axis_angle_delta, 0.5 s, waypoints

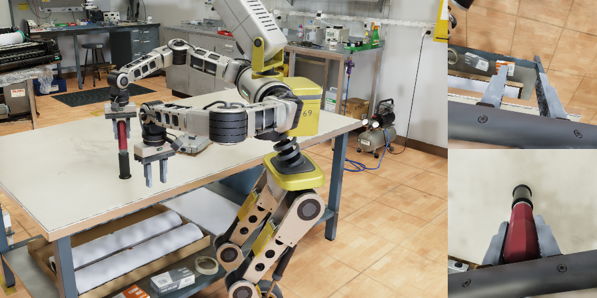R 526 -204 169, 0 0 -100, 100 7 0, 32. L 421 195 163, 1 0 -100, 86 51 1, 38. Base. Camera 454 1394 730, -18 -91 -37, -98 19 1

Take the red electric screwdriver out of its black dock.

right position: 0.0 0.0 3.5; rotation: -0.26 0.94 -0.20 0.1; gripper: 2.2
left position: 0.0 0.0 0.0
base: 0.0 0.0 0.0
